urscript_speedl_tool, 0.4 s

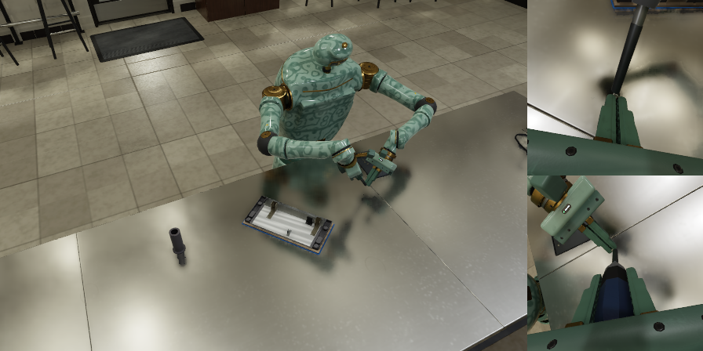R 337 1025 1100, 44 83 34, 23 27 -94, 30. L 407 1135 1159, -53 73 -43, -64 -1 77, 2. Base. Camera 1192, -2 68 73, 100 2 0

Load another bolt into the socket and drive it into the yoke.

speedl(in_tool([0.003, 0.001, -0.017, 0.00, 0.00, 0.00]), a=5) # right
rq_move(255) # right
speedl(in_tool([0.000, 0.000, 0.000, 0.00, 0.00, 0.00]), a=5) # left
rq_move(255) # left
set_base([0.000, 0.000, 0.000])
